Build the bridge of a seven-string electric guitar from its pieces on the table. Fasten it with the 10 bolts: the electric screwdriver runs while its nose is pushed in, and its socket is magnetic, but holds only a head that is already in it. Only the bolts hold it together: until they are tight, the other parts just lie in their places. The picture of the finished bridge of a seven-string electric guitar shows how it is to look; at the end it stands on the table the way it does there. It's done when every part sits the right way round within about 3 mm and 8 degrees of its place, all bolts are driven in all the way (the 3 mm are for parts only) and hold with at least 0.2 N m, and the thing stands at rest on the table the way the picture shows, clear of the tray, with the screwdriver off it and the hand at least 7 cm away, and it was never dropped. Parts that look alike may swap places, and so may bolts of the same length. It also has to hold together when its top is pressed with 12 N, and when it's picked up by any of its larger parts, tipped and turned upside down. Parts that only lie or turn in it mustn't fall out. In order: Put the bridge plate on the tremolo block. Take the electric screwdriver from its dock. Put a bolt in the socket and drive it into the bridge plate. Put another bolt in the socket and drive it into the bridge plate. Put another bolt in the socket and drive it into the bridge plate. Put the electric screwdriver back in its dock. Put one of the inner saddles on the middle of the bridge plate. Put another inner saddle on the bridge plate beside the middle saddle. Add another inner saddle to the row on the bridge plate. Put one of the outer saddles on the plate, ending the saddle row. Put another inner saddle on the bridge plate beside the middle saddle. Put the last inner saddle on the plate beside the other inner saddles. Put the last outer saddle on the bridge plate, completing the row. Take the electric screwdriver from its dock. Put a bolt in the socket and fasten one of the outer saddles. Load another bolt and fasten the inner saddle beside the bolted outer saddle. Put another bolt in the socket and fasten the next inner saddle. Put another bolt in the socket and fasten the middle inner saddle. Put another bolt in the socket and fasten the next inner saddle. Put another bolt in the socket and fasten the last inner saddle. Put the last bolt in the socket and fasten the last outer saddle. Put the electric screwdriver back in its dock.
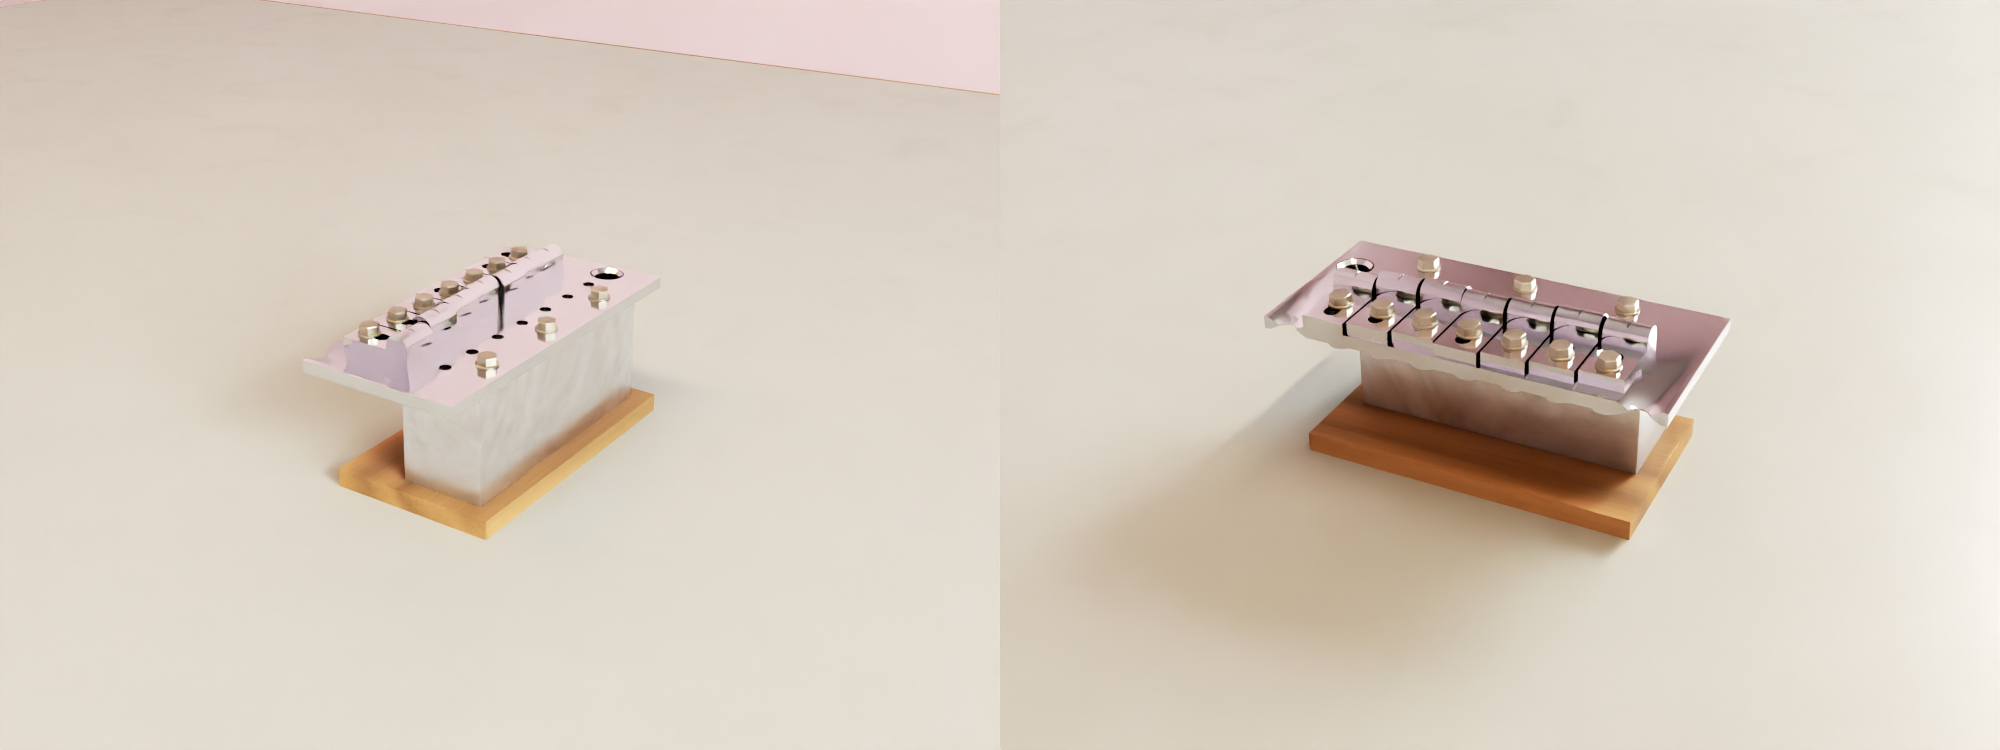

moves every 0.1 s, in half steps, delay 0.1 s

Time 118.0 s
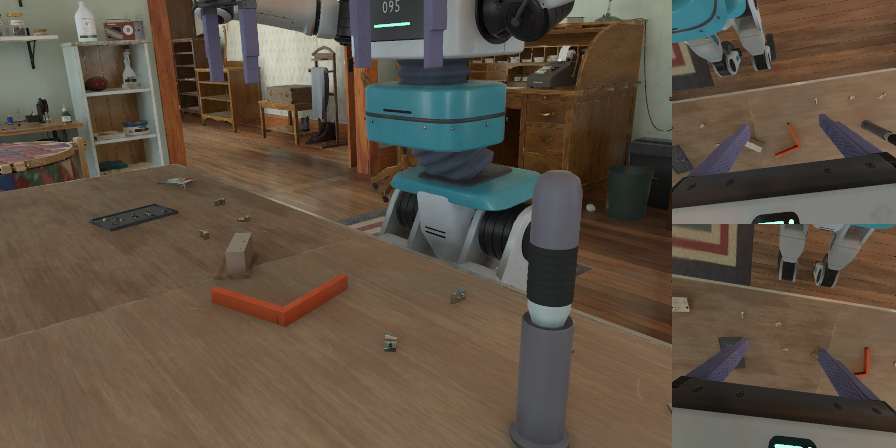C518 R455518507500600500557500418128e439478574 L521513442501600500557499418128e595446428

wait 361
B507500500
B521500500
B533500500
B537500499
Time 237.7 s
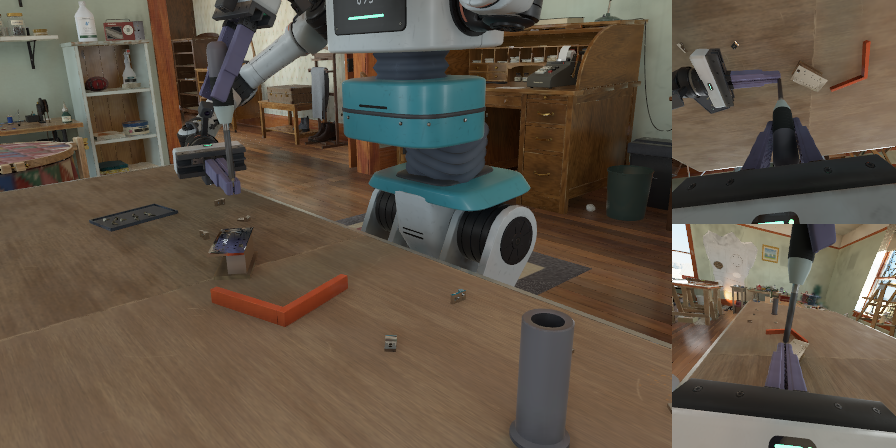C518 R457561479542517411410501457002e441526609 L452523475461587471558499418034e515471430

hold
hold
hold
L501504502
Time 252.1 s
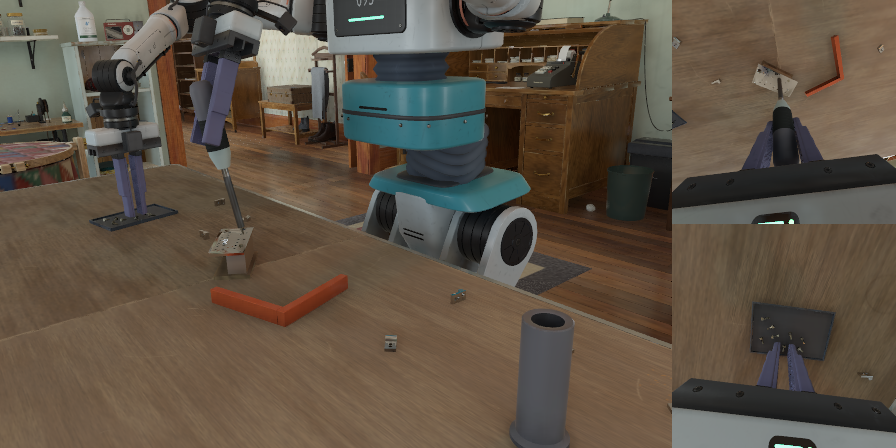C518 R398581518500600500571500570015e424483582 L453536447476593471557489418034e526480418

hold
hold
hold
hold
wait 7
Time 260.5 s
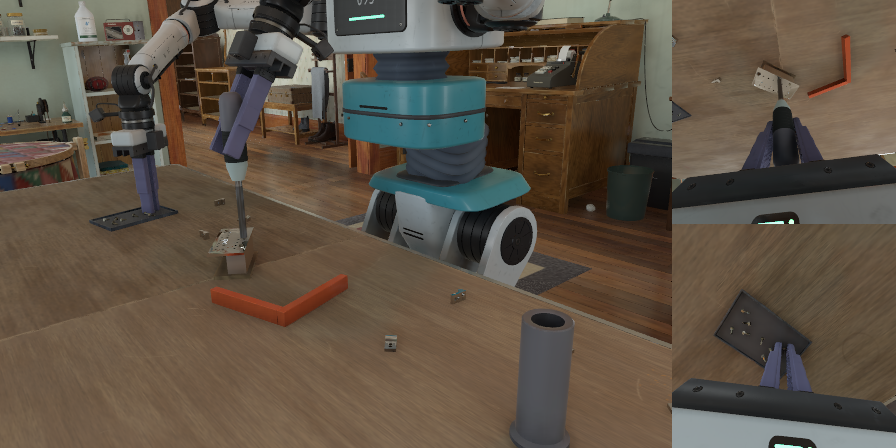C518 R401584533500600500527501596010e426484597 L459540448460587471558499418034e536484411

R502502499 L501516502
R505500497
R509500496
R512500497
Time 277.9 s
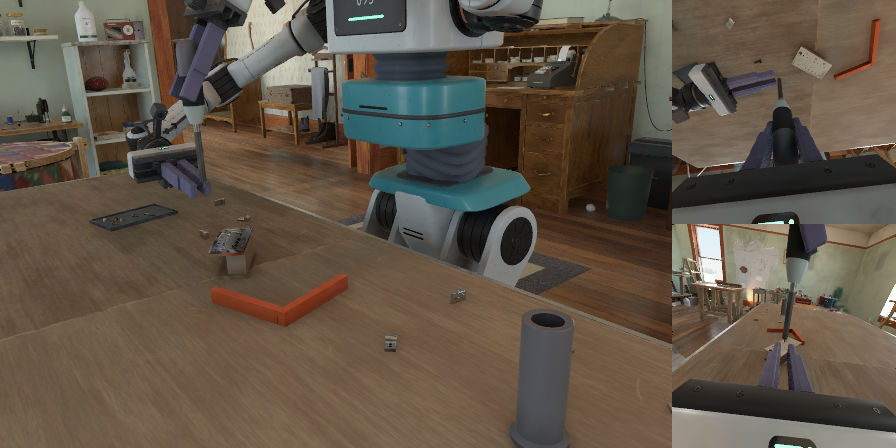C518 R443560476557518420419502442013e434524594 L441521470460587471558499418034e514472430

R481496530531504506500 L520504479500500493500
R483496528539504507500 L527512472500500490500e517500482
R483496528544508509500 L531526464499500488500
R483498528546510510500 L535538462500500486500
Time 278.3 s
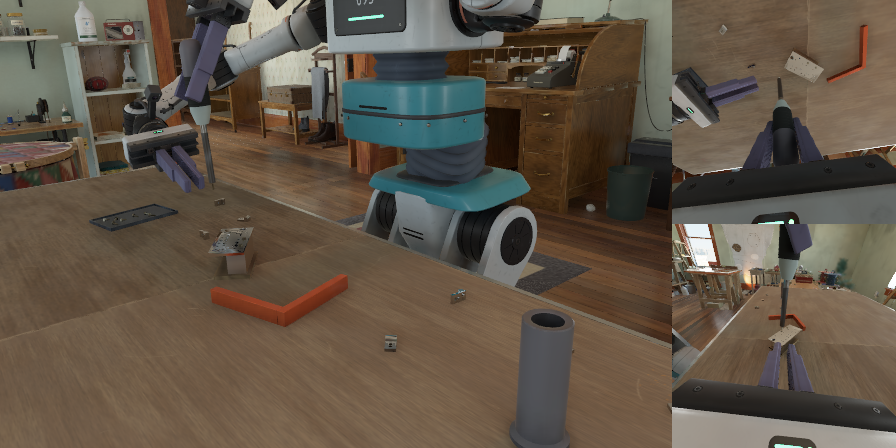C518 R439559483554537424417511446013e431514600 L445522465465589471558496418034e517472427

R483498528547512512500 L531544464500500486500
R483498528548512511500e485428488 L523544470499500488500
R481496530548514511500 L516538477499500491500
R481494530548516514500 L510530486
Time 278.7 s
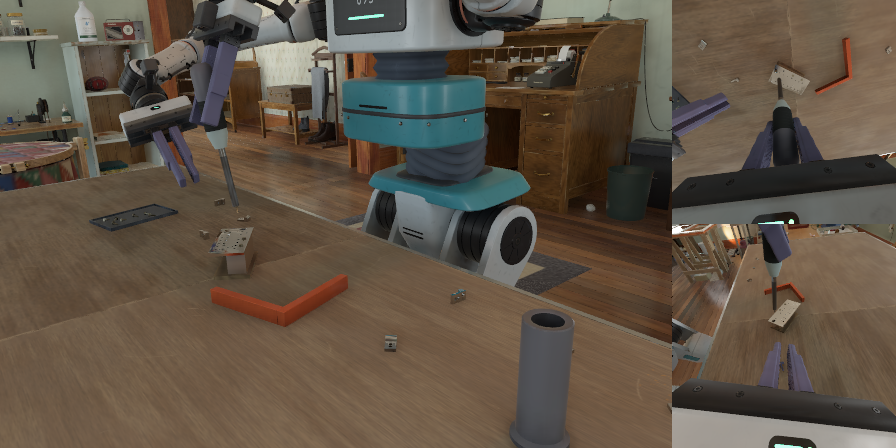C518 R435558490542569441410522461013e427495599 L452533457474592471557490418034e521477422

R482496531546518517500 L506518494501498497500
R481498530546520517500 L502508499
R480500531543520517500
R481500530541520518500 L500500500
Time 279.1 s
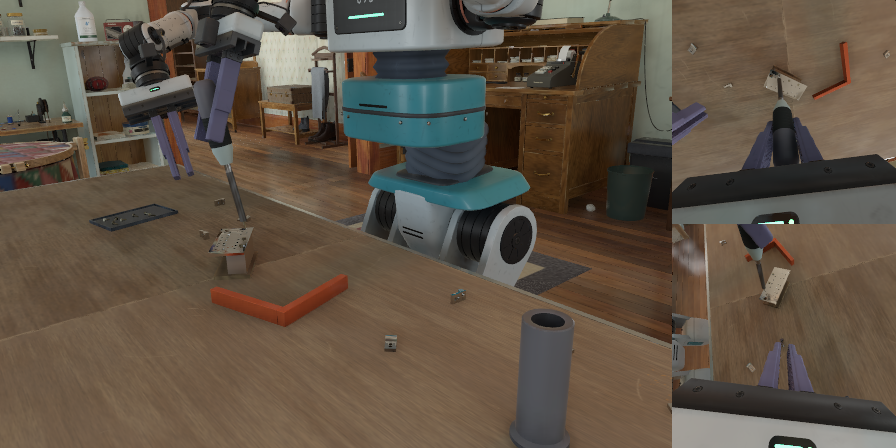C518 R431557496525590464404520482013e425484592 L452537456477593471557489419034e521479422

R481498530541522521500
R483498528538520520500
R485498525531516518500e503464454
R488500518525514515500
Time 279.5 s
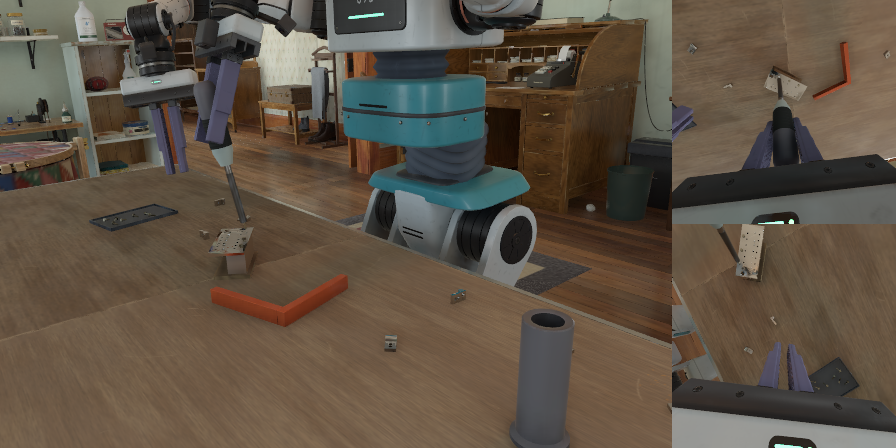C518 R428557502510599486400510499013e425477585 L452537456476593471557489419034e521479421

R493498512517510510500
R496498508510506508500
hold
hold
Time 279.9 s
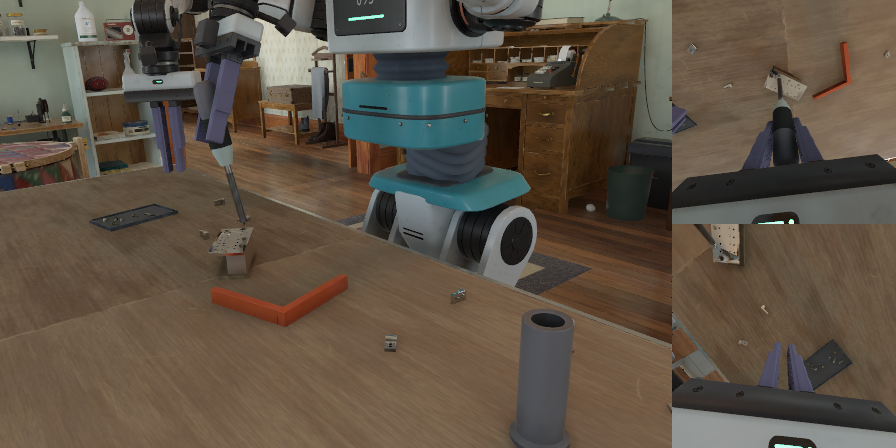C518 R425557505500600499400500508013e426473578 L452537456476593471557489419034e521479422

hold
hold
hold
hold
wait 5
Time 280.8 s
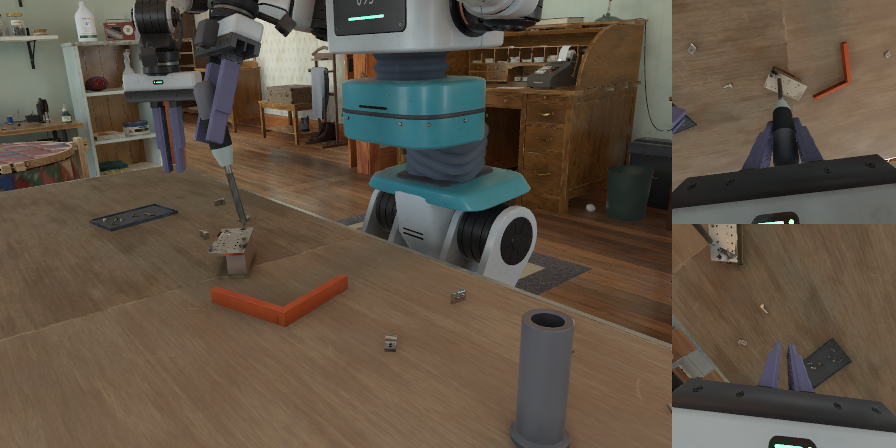C518 R426557505500600499400500508013e426473578 L452537456476593471557489419034e521480421

hold
hold
hold
hold
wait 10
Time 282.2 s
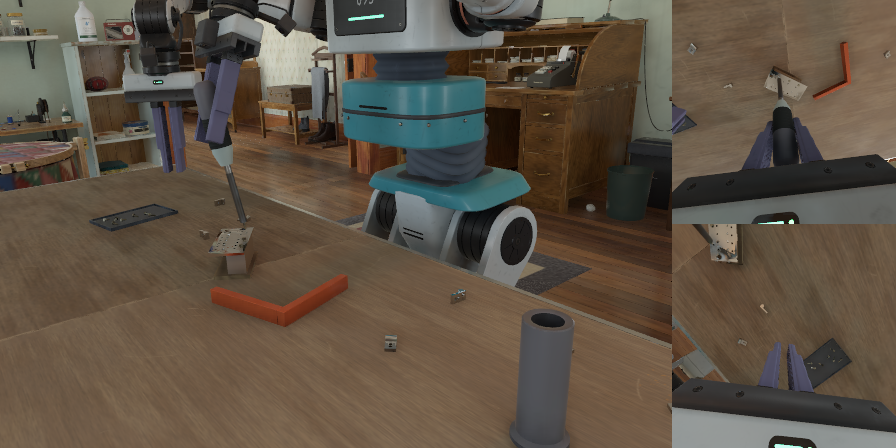C518 R426557505500600499400500508013e426473578 L452537456476593471557489419034e521479421

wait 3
L501500502
L503502501
L503502501
L503504501
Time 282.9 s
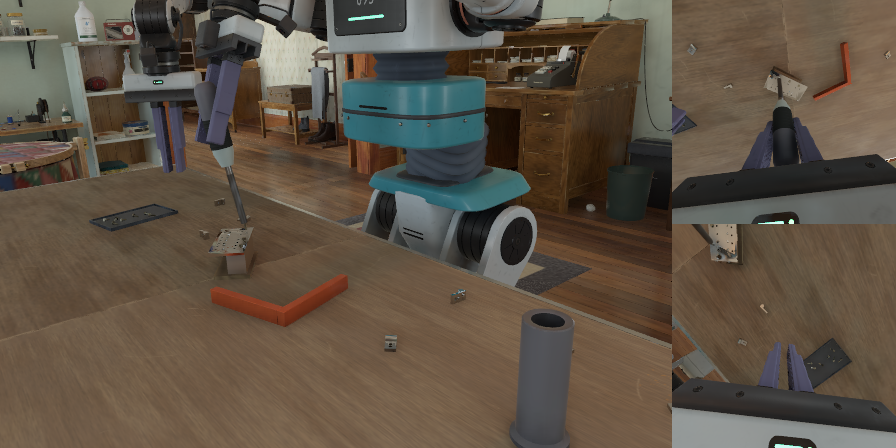C518 R426557505500600499400500508013e426473578 L453537456476593471557489419034e521480421

L501504502
L500502500
L499500498
L497500499
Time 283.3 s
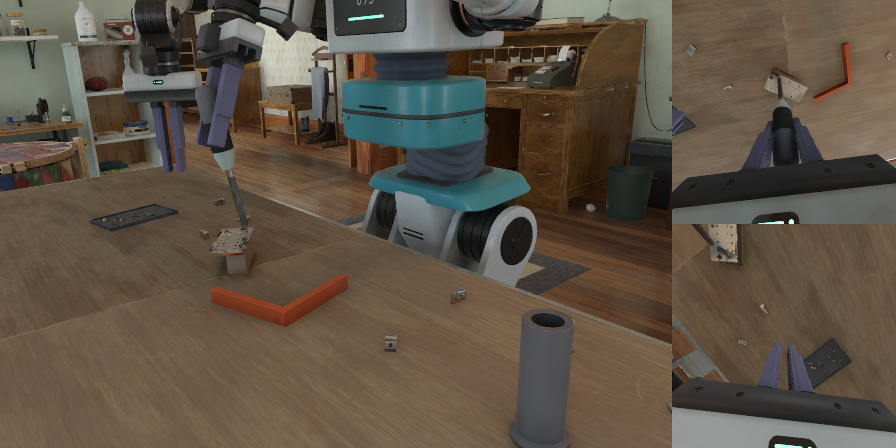C518 R426557505500600499400500508013e426473578 L453538456476593471557489419034e521480421

L497500499
L500500500499500503500
L507498500500500507500
L519496499501500516500e530496477
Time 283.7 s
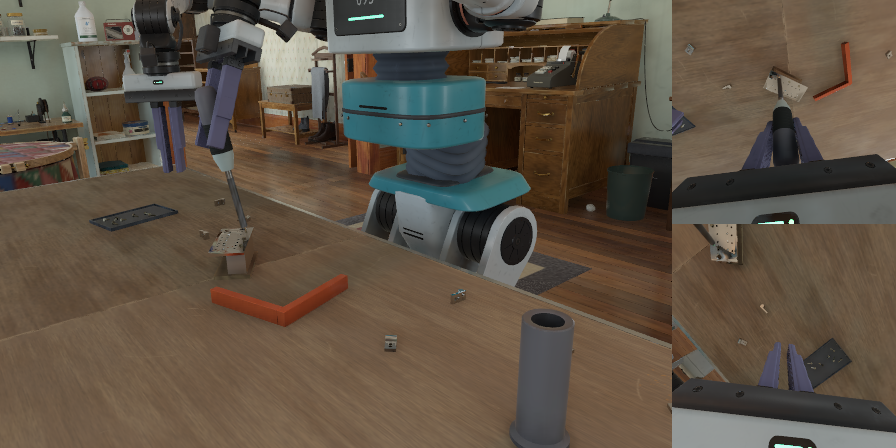C518 R425557505500600499400500508013e426473578 L453539455475592471557490419034e522481420

L528494498500500522500
L527494496500500522500
L521496498501500516500
L512496499498500508500
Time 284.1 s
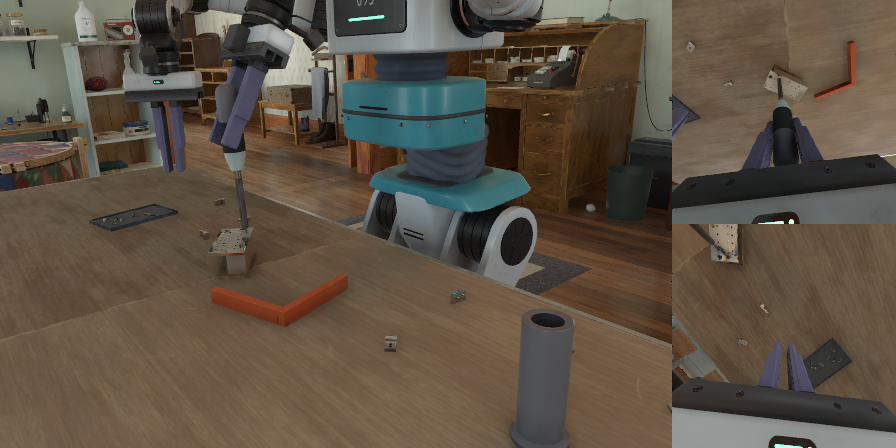C518 R426557505500600499400500508013e426473578 L459538455461588472558499419034e531481414

hold
hold
hold
hold
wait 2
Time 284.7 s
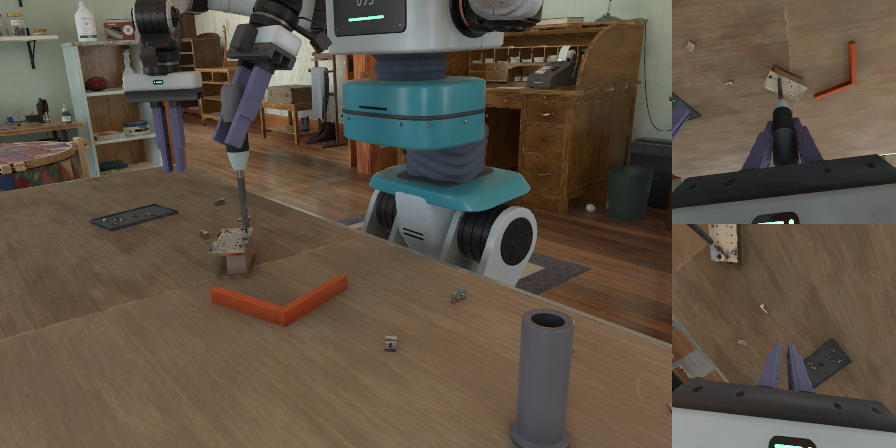C518 R426557505500600499400500508013e426473578 L459538455460587471558499419034e531481414

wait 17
L501498502
hold
L501500502
L503502501
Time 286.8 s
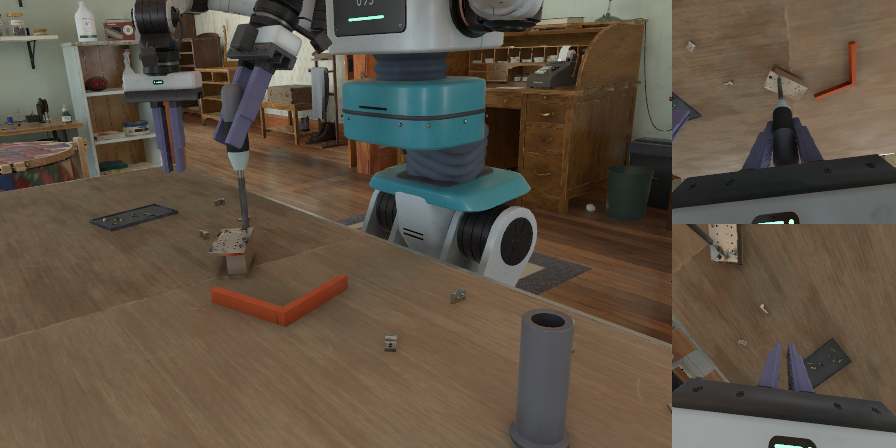C518 R426557505500600499400500508013e426473578 L459538455460587471558499419034e531481414

hold
L500502500
L500502500
L501502502
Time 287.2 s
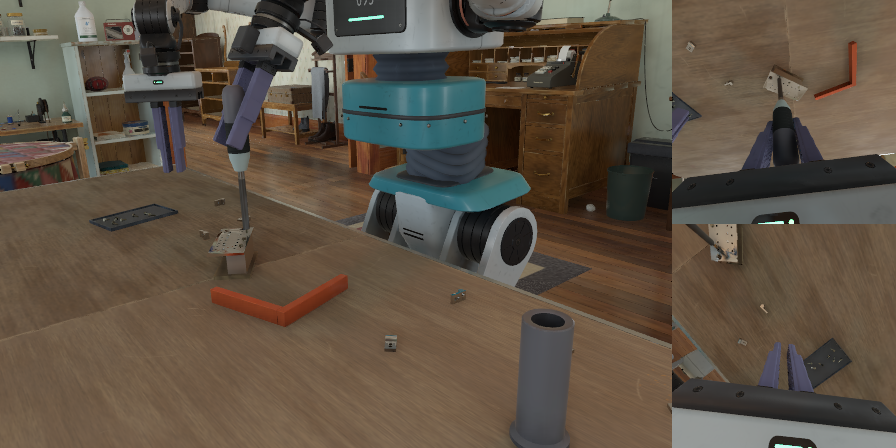C518 R426557505500600499400500508013e426473578 L459539455460587471558499419034e531482414

L501504502
L502506503
L504510502
L504514502
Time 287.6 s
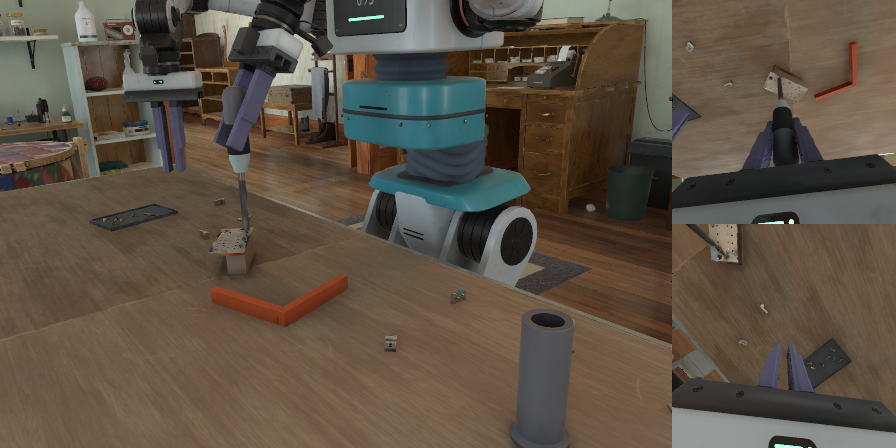C518 R426557505500600499400500508013e426473578 L459539456460587470558499419034e531482414

L504514502
L501514502
L499514503
hold
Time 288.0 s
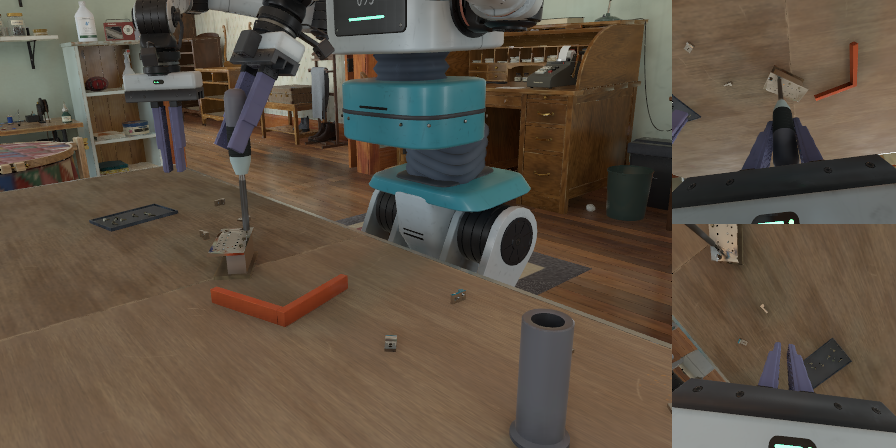C518 R426557505500600499400500508013e426473578 L460540456460586470558499419034e530482415

hold
hold
R500500500 L503514501
hold
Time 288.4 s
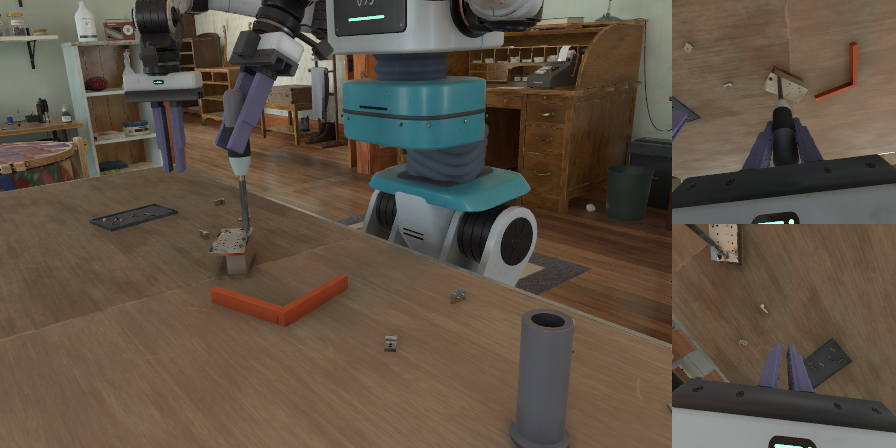C518 R426557505500600499400500508013e426473578 L459540456460586470558498419034e530482415

hold
L501514502
hold
L501516502
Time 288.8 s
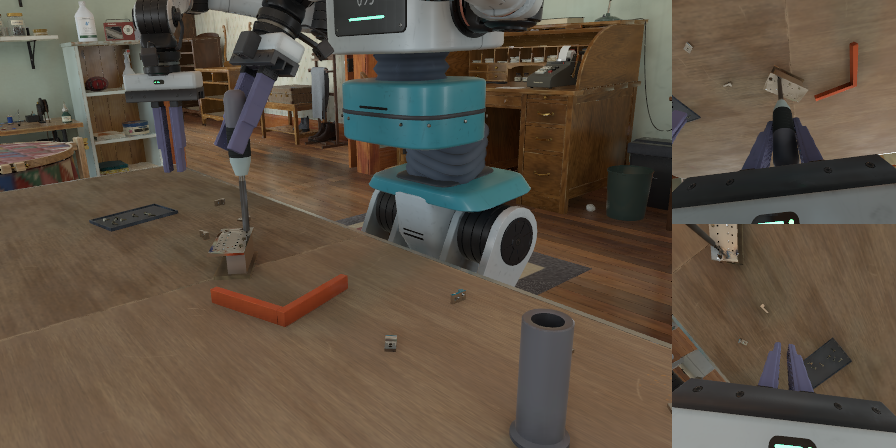C518 R426557505500600499400500508013e426473578 L460540456460586470558499419034e530482415

hold
L503516501
L504516502
hold
